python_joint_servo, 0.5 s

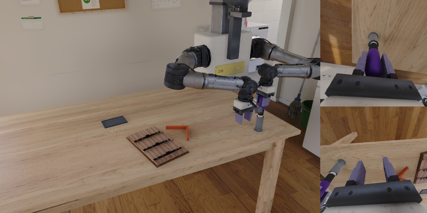R joints 95 44 -104 120 88 -79 71, 438 -171 173, 0 0 -100, 8 -100 0, 46. L joints 79 25 -87 129 82 -94 14, 338 38 176, -1 -2 -100, -100 -1 1, 34. Torso joints 452. Base. Camera 1272 -924 763, -84 33 -43, 38 92 -4
right.servo_j([1.663, 0.768, -1.820, 2.097, 1.534, -1.374, 1.241])
right.gripper.move(0.046)
left.servo_j([1.378, 0.438, -1.516, 2.259, 1.423, -1.639, 0.247])
left.gripper.move(0.034)
torso.move(0.452)
base.move(0.000, 0.000, 0.000)

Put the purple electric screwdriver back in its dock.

left.servo_j([1.380, 0.437, -1.518, 2.261, 1.416, -1.642, 0.250])
left.gripper.move(0.062)
